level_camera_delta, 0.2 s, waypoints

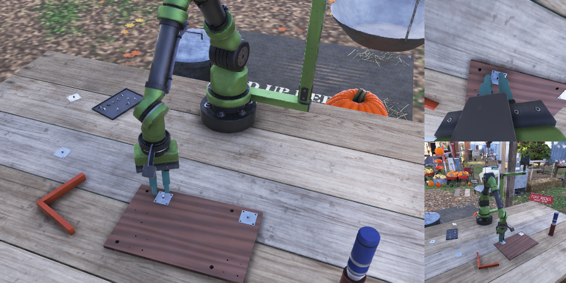R -132 704 687, 0 100 0, 99 0 15, 18. Camera 1502, -1 64 77, 100 1 0

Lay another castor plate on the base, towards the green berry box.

R470481518500488500516
